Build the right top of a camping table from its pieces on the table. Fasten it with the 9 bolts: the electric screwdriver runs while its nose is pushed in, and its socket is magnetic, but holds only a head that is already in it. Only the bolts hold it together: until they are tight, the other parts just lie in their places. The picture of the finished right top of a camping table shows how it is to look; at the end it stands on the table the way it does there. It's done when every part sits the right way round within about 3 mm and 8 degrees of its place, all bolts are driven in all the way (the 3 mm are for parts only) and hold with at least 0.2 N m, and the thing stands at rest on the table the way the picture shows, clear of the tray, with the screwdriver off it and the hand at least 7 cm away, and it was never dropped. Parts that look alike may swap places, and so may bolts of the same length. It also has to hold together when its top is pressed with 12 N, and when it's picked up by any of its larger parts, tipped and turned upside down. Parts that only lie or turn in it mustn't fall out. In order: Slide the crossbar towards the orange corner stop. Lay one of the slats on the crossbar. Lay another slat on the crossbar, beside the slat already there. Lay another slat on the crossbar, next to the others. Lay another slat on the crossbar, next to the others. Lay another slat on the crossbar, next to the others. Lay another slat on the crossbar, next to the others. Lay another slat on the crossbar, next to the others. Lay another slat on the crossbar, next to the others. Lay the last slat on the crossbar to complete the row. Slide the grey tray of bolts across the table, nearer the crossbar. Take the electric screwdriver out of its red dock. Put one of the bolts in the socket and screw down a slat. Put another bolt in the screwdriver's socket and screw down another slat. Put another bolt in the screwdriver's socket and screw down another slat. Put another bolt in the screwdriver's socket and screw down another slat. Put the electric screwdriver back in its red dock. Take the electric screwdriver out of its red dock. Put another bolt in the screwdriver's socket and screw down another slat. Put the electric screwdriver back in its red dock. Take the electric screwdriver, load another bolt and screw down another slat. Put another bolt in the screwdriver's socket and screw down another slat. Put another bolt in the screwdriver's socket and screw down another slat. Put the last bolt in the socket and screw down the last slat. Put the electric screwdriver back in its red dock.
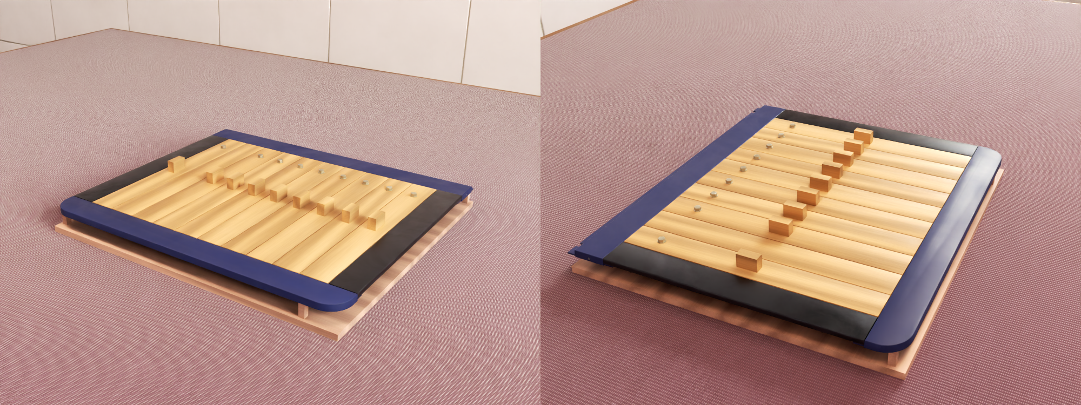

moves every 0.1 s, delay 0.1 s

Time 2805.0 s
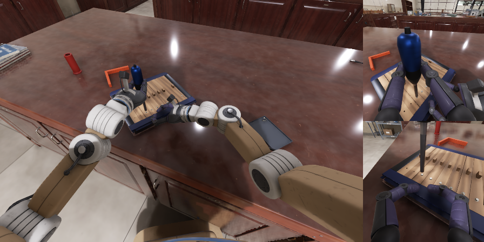C550 R473628366418539541544499590014t500484630i500515630e555597288 L466593370524523594597494476013t500491650i500461657e419604262 E492550

Lt506450457i495565482
Lt506451459i495565482
Lt506450457i495565482
Lt506451458i495565482
Lt506450457i495565482
Lt506451458i495565482
Lt506450457i495565482
Lt506451458i495565482
Lt506450457i495565482
Lt506451459i495565482
Lt506450457i495565482
Lt506451458i495565482
Lt506450457i495565482
Lt506451458i495565482
Lt506450457i495565482
Lt506451459i495565482
Lt506450457i495565482
Lt506451458i495565482
Lt506450457i495565482
Lt506451459i495565482
Lt506450457i495565482
Lt506451458i495565482
Lt506450457i495565482
Lt506451458i495565482
Lt506450457i495565482
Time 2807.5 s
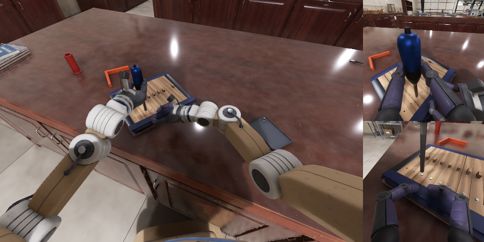C550 R473628366418539541544499590014t500484630i500515630e555597288 L466593370524523594597494476014t500491650i500461657e419604262 E492550

Lt506451459i495565482
Lt506450457i495565482
Lt506451459i495565482
Lt506450457i495565482
Lt506451458i495565482
Lt506450457i495565482
Lt506451458i495565482
Lt506450457i495565482
Lt506451459i495565482
Lt506450457i495565482
Lt506451458i495565482
Lt506450457i495565482
Lt506451458i495565482
Lt506450457i495565482
Lt506451458i495565482
Lt506450457i495565482
Lt506451458i495565482
Lt506450457i494565482
Lt506451458i494565482
Lt506450457i494565482
Lt506451458i494565482
Lt506450457i494565482
Lt506451458i494565482
Lt506450457i494565482
Lt506451458i494565482
Lt506450457i494565482
Lt506451458i494565482
Lt506450457i494565482
Lt506451458i494565482
Lt506450457i494565482
Lt506451458i494565482
Lt506450457i494565482
Lt506451458i494565482
Lt506450457i494565482
Lt506451458i494565482
Lt506450457i494565482
Lt506451458i494565482
Lt506450457i494565482
Lt506451458i494565482
Lt506450457i494565482
Lt506451458i494565482
Lt506450457i494565482
R501497498 L500497499t506451458i494565482
